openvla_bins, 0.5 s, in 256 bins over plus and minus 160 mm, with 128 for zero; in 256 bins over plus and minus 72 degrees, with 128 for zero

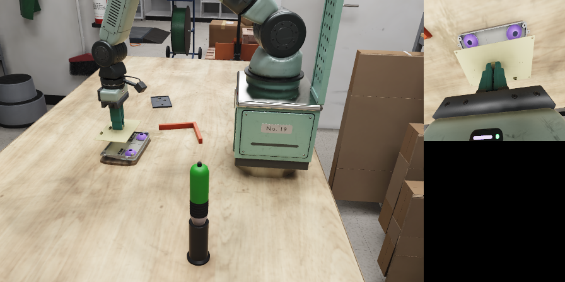R -284 -50 1082, -2 88 47, -13 47 -88, 7. Camera 563, 3 -88 -47

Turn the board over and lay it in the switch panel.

137 133 131 128 129 128 1
